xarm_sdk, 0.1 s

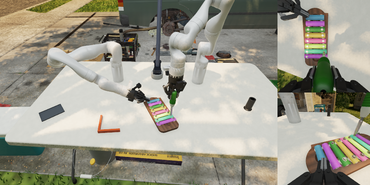R 352 -73 44, -7 89 -46, 100 8 0, 0. L 483 85 195, 0 -1 -100, -41 91 0, 36. Camera 1209 -29 790, -78 -9 -62, -9 100 -3
right.set_servo_cartesian([351.9, -72.9, 43.5, -180.0, -62.9, 94.4])
right.set_gripper_position(0)
left.set_servo_cartesian([482.6, 84.9, 195.5, -179.7, -0.2, -155.8])
left.set_gripper_position(357)

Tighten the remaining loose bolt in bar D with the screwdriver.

right.set_servo_cartesian([352.9, -73.6, 37.9, -179.7, -62.1, 93.9])
left.set_servo_cartesian([483.3, 85.2, 194.4, -179.7, -0.1, -155.8])
left.set_gripper_position(260)
